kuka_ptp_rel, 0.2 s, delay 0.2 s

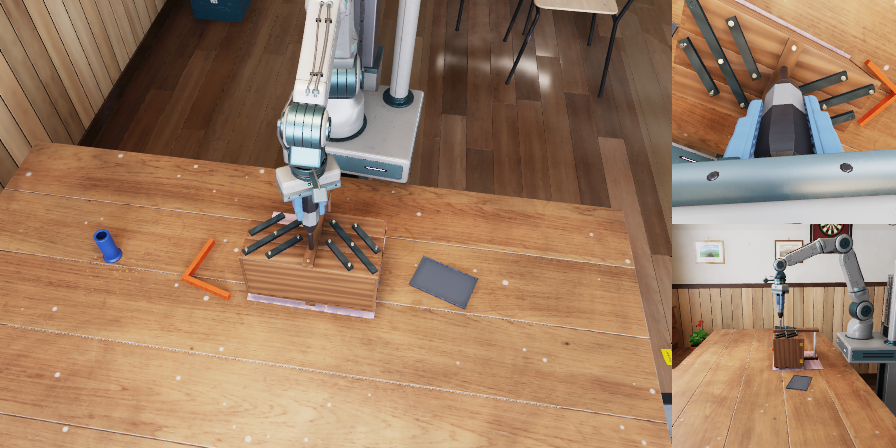R joints -13 15 -8 99 2 66 -29, 527 49 1085, 0 -1 -100, 55 -84 1, 34. Torso joints 507. Base. Camera 1179 246 1937, -59 -13 -80, -22 98 0

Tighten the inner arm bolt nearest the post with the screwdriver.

PTP_REL {A1 -0.82, A2 -1.16, A3 0.32, A4 -0.76, A5 -0.28, A6 1.85, A7 1.25}
GRIP(24.2)
